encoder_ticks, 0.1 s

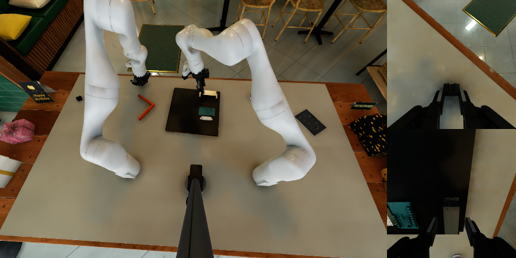R joints 44 55 11 62 2 73 49, 542 -17 84, -2 -26 -97, 100 -6 0, 51. L joints 16 47 20 102 0 19 -47, 610 380 28, 26 24 -94, 68 -73 0, 26. Camera -98 3 805, 45 2 -89, 5 -100 0
2545,2679,2177,2753,2072,2879,2608,51,2231,2580,2280,3207,2049,2264,1518,26

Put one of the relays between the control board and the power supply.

2545,2679,2177,2753,2072,2879,2608,51,2231,2576,2281,3205,2049,2270,1519,1
